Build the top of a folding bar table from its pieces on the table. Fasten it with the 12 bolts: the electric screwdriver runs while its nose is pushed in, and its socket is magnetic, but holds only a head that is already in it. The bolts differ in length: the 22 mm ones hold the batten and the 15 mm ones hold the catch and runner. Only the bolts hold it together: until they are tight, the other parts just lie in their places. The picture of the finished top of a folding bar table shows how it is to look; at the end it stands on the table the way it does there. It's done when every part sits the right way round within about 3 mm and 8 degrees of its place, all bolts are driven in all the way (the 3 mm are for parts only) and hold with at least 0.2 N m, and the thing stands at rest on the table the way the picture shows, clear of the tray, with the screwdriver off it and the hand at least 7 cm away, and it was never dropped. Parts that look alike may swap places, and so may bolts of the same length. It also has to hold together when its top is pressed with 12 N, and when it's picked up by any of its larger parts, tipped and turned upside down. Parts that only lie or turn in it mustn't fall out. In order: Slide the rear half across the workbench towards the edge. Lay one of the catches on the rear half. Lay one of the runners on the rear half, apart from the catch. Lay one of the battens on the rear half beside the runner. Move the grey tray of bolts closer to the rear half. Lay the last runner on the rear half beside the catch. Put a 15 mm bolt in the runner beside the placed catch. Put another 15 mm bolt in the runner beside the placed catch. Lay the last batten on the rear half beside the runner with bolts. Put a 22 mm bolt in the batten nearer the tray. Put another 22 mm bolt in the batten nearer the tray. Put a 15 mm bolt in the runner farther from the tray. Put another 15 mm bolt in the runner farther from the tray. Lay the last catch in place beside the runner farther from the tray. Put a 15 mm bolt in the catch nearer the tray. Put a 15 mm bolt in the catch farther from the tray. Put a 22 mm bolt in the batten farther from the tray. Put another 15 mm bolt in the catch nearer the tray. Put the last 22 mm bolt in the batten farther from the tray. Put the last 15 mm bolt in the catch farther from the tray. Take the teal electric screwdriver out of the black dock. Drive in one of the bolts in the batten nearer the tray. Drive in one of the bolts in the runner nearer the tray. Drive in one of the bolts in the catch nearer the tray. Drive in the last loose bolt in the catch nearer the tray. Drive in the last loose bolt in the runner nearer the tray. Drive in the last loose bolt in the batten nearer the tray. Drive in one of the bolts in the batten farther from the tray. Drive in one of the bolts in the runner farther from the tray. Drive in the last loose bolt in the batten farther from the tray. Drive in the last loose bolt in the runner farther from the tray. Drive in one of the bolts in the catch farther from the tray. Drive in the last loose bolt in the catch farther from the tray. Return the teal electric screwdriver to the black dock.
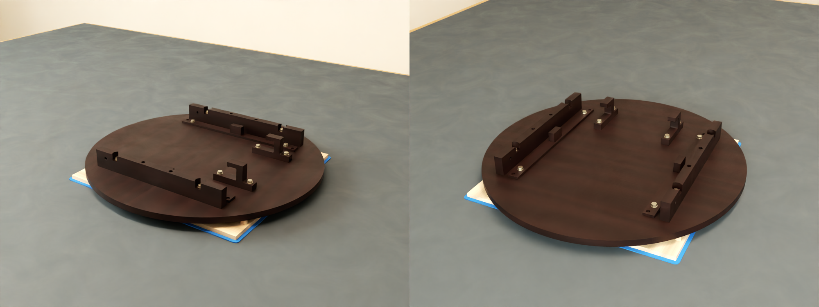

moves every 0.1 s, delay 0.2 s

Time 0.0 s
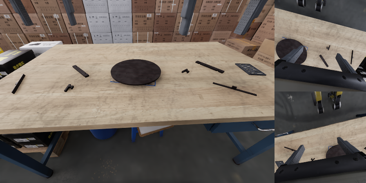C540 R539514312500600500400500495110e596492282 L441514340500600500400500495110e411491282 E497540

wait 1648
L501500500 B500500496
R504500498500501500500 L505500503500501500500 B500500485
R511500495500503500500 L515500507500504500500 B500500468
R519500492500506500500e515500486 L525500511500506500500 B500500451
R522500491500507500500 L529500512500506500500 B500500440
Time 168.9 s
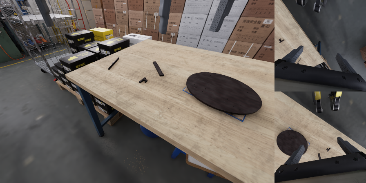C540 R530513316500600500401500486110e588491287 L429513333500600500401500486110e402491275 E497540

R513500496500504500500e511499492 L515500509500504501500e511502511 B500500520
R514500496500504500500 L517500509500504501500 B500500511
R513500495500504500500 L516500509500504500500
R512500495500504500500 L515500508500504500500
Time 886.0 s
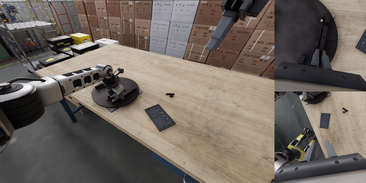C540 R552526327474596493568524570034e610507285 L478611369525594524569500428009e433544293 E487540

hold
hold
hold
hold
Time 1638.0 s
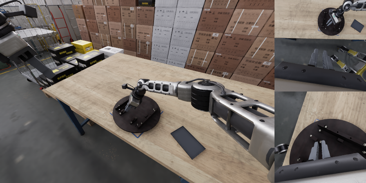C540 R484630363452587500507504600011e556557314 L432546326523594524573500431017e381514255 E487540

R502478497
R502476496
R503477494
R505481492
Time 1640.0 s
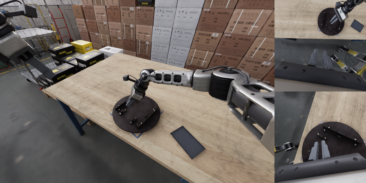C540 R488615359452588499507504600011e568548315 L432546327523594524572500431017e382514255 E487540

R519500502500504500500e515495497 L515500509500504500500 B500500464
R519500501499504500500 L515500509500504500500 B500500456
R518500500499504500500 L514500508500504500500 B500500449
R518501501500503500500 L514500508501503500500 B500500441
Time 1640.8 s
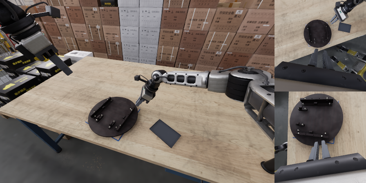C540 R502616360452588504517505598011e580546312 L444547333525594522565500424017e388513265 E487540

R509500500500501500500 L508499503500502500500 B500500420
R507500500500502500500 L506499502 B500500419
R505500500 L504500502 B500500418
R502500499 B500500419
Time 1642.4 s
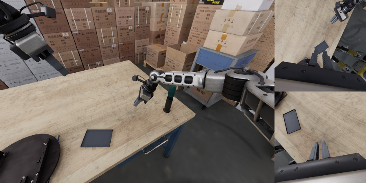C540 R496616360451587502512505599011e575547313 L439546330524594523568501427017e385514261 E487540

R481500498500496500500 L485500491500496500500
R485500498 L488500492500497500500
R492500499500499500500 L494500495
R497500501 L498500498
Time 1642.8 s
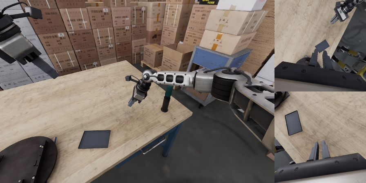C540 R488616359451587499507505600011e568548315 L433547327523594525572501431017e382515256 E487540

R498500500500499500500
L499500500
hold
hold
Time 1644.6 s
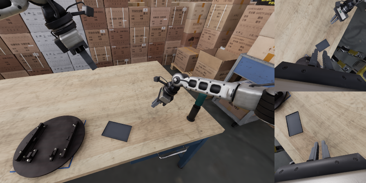C540 R533616355454587516541505591011e593549286 L470546344530594515543501410017e398515295 E508540

hold
hold
hold
hold
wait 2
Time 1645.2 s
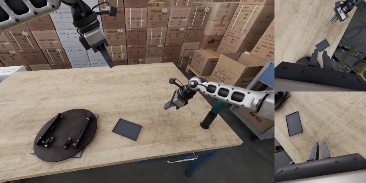C540 R541616353455587518546505589011e596549280 L477546345531594513538501407017e402515301 E511540

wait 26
R500499500
R500495500
R501489500
R502480500499501498500
R505473499497503497500
R511465497495505495500
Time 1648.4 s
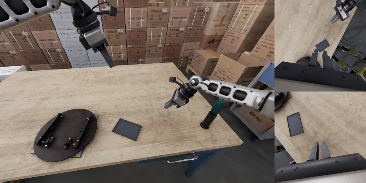C540 R541611353456588518547505588011e597546280 L477546345531594513538501407017e402515301 E511540

R520462495493507493540
R531464493493508492540
R540469492493508492540
R547474491493509491512
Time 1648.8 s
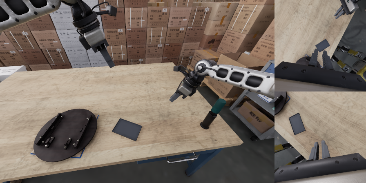C540 R549596351466593514555508583040e601535279 L477547345531594513538501407017e402515301 E511540

R550480490493509491500
R552485488494509491500
R553488488494509491500
R552490490494508491500
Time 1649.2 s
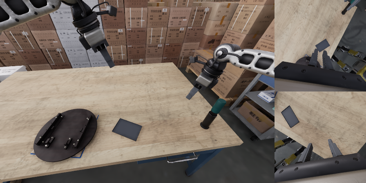C540 R571586346480598508567508574052e607528274 L477547345531594513538501407017e402515301 E511540

R549494492495508491500e506490492
R544498492496507491500
R537502492497506493500
R527507494498505495500
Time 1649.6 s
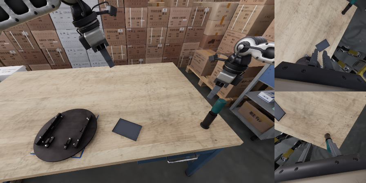C540 R592583342493600503576503565052e610524270 L477546345531594513538501407017e402515301 E511540

R518510496498504496500
R509510498
R503508499
R501504500
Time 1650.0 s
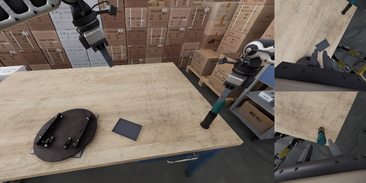C540 R600586340499600500580501560052e611525269 L477546345531594513538501407017e402515301 E511540

hold
hold
hold
hold
R500500500
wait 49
R500501500
R500504500
R501507500500500499500
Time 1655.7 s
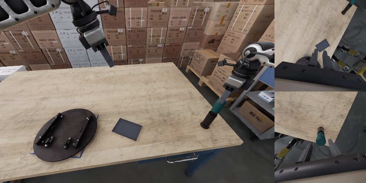C540 R601588340499600500580501560052e611525269 L477546345531594513538501407017e402515301 E511540

R501514500
R501520500
R500525500
R499526500
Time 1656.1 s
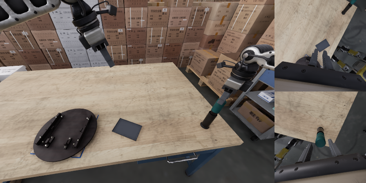C540 R601592340500600500580500560052e611528269 L477546345531594513538501407017e402515301 E511540

R500525499
R501522499
R501517500
R500513501
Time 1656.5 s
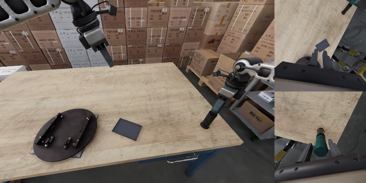C540 R601603339500600500580500560052e611533270 L477546345531594513538501407017e402515301 E511540

R500509501
R500506500
hold
hold
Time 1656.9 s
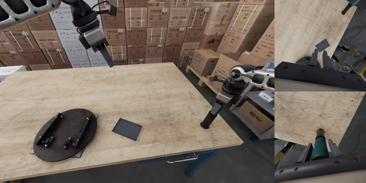C540 R601608340500600500580500560052e610535271 L477546345531594513538501407017e402515301 E511540

R500500500500500500460
R500500500500500500460
R500500500500500500460
R499500499500500500490
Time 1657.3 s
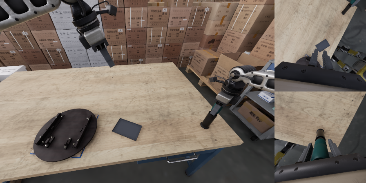C540 R601608340500600500580500560036e610535271 L477546345531594513538501407017e402515301 E511540

R499500499500500500490
R499500499500500500490
hold
hold
R499500499499500501500
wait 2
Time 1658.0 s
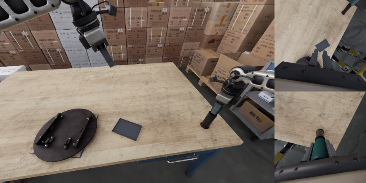C540 R601608340500600501580499560036e610535270 L477546345531594513538501407017e402515301 E511540

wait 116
L498498499
L495497497
L489496493501499502500
L482496490502499503500
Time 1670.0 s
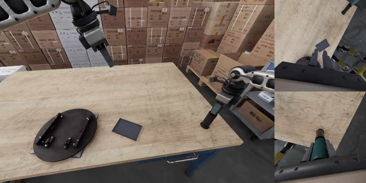C540 R601608340500600500580500560036e610535270 L476546345531594513538501407017e401515300 E511540

L475496487503499504500
L469498484504498504500
L466498481504498505500
L465498480503498505500
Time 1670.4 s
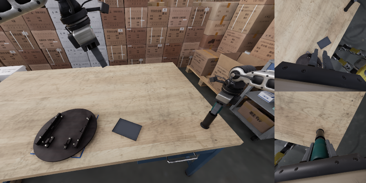C540 R601608340500600500580500560036e610535270 L467544341526595517539506408017e394516294 E511540

L467498481503498505500
L470499484503499504500
L476502488502499503500
L481503491501499503500
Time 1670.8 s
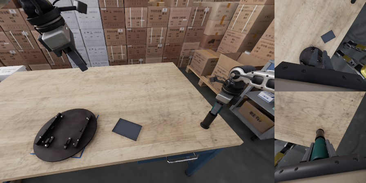C540 R601608340500600500580500560036e610535270 L453543333519595524541514410017e385519284 E511540

L488503494501499502500
L494502497
L498501499
hold
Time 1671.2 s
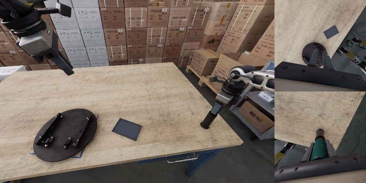C540 R601608340500600500580500560036e610535270 L446544329516595526542518411017e381521279 E511540

hold
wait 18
R499498500
R499494500
R500487500
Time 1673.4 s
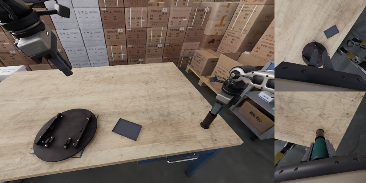C540 R601608340500600500580500560036e610535270 L446545329515595526542517411017e381521279 E511540

R501479500
R501471501
R501467502
R501465501
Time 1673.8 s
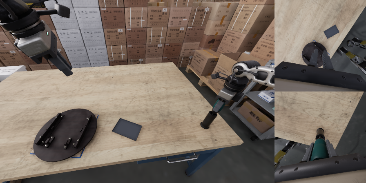C540 R601601340500600500580500560036e611531270 L446545329515595526542517411017e381521279 E511540

R500465499e501482497
R499464498
R498464497
R499466498
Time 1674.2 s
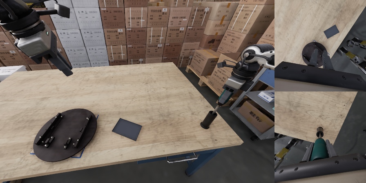C540 R601586340500600500580500560036e611524268 L445545329515595526542517411017e381521279 E511540

R499468499
R498468497
R496467492
R494468482
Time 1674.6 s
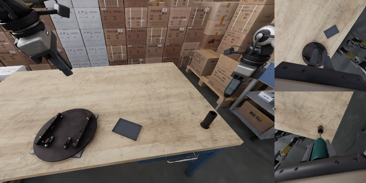C540 R601571339499600500580501560036e611519267 L445544329515595526542517411017e381521279 E511540

R491471473
R489475467 L500500499
R488479464
R488483465e513493475
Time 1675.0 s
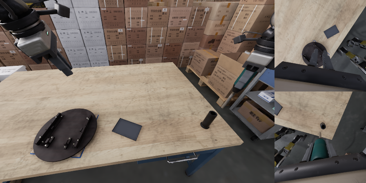C540 R597559328500600500580500560036e616514259 L446544329515595526542517411017e381521279 E511540

R489487468
R490491473
R492494480
R494496488
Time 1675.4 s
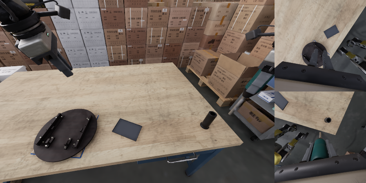C540 R592554315500600500580500560036e620513250 L446545329515595526542517411017e381522279 E511540

R496498494
hold
hold
hold
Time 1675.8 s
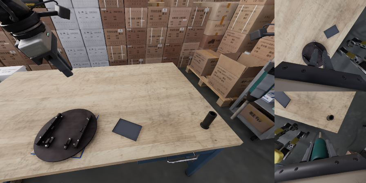C540 R591553311500600500580500560036e621513248 L445545329515595526542517411017e381522279 E511540

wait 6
B500500499
R501499498 L502500501 B500500494
R504499495500501500500 L505500502500502500500 B500500486
R509499492500503500500 L510500504500503500500 B500500478
R511499490500504500500 L513500506500503500500 B500500470
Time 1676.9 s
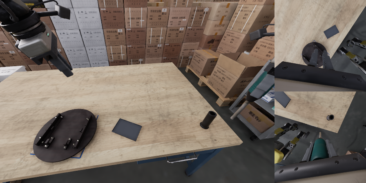C540 R591553311500600500580500560036e622513246 L446545329516595526542517411017e382521281 E511540

R511499488500503500500 L514500506500503500500 B500500462
R511499488500503500500 L513500506500504500500 B500500455
R510499488500504500500 L513500505500504500500 B500500448
R509499488500503500500 L513500505500503500500 B500500442
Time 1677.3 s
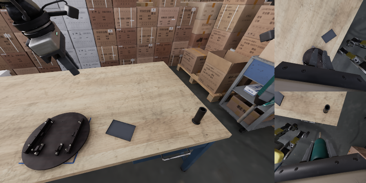C540 R595553306500600500583500556036e624515239 L452545332517595525537517409017e386520286 E511540

R509499489500503500500 L512499504501503500500 B500500436
R508499491500503500500 L511499503501503500500e506494506 B500500432
R507499491500503500500 L510500503500502500500 B500500427
R506499492 L508500503500502500500 B500500423
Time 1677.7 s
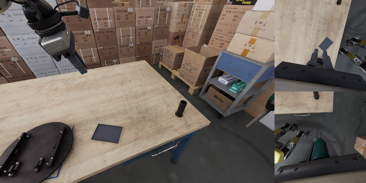C540 R599554301499600500586501552036e626517233 L457545334518595524532518407017e390518291 E511540

R506499493500502500500 L507500503500502500500 B500500421
R504499494 L506500502 B500500419
R503499495 L505500501500501500500 B500500417
R502499496500501500500 L503500501 B500500417
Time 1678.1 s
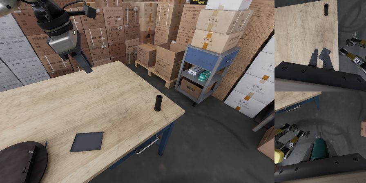C540 R602554298499600500587500549036e627518229 L460545335518595523530517406017e392517294 E511540

L502500500 B500500418
R500498500 L500500500 B500500419
R499498501 L498499499 B500500421
R498499502500499500500 L497499499 B500500423
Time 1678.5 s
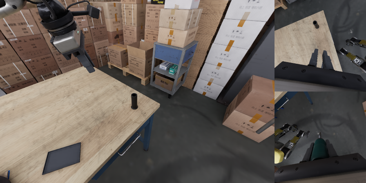C540 R603554297499600500588500548036e627519228 L462545335519595523529517406017e393517294 E511540

R497499504 L496500498501499500500 B500500427
R496499505500498499500 L494500498 B500500432
R494499506 L492500498500498500500 B500500437
R493499508500498500500 L491500497500498500500 B500500443
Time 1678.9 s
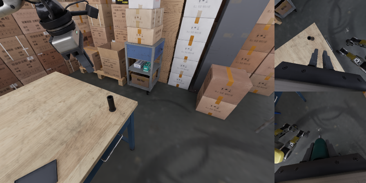C540 R602554298499600500587500549036e627518230 L460545335518595524530518406017e391517292 E511540

R493499509500497501500 L490500496500498500500 B500500449
R492499509500497500500 L489500496500497500500 B500500456
R491498510500497500500 L488500496500497500500 B500500463
R490498511500497500500 L487500495500497500500 B500500470
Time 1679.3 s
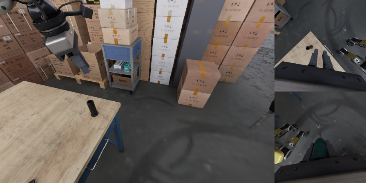C540 R599554302499600500585501552036e626517236 L457545334518595524533518407017e388518289 E511540

R489499511500497500500 L487500494500497500500 B500500478
R489499512500497500500e494492512 L486500494500496500500 B500500487
R488499512500496500500 L485500494500496500500
R489499511500496499500 L486500494500497500500
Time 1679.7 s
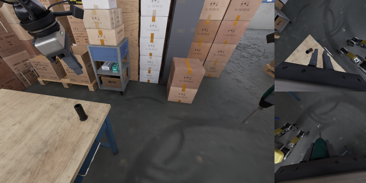C540 R595554307499600500583501556036e623515243 L451545332516595525537518409017e384520283 E511540

R491499509 L489500495500497500500
R495499505501499500500 L494500497
hold
R500499500 L500500499
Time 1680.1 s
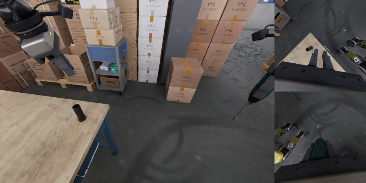C540 R591553311500600500580500560036e621513247 L446545329515595526542518411017e382521279 E511540

hold
hold
hold
hold
hold
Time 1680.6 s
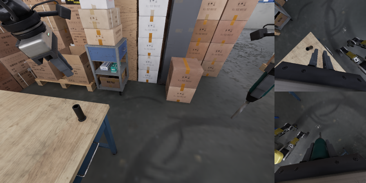C540 R591553311500600500580500560036e621513247 L446545329515595526542518411017e381521279 E511540

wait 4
B499500500
B491500501
R499499500 L499500499 B479500501
B466500502
R498497498 L498498496 B455500503
L498499498 B446500503
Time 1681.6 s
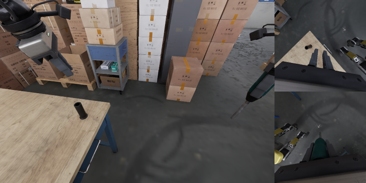C540 R591554311500600500580500560036e621513247 L446545329515595526542518411017e381521279 E511540

R499498500 B440500503
L499500498500499500500 B437500504
R499499500500499500500 B437499504
L499500500 B440499504
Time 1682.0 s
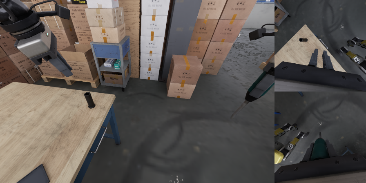C540 R590553312500600500580500560036e621513248 L445545329515595526542518411017e381522279 E511540

B446500504
B454500503
B464500502
R502500500 L502500502 B476500501
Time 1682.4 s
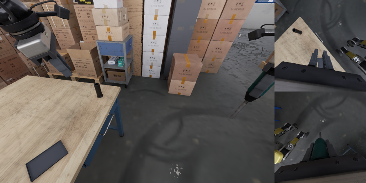C540 R590553312500600500579500561036e621513248 L445545329515595526542518411017e381522279 E511540

R502500500500501500500 L502500502500501500500 B489500501
L501501502 B498500503
R498499503 L499501501500500500500 B502500508
R495499505500498500500 L495501498500498500500 B501500514
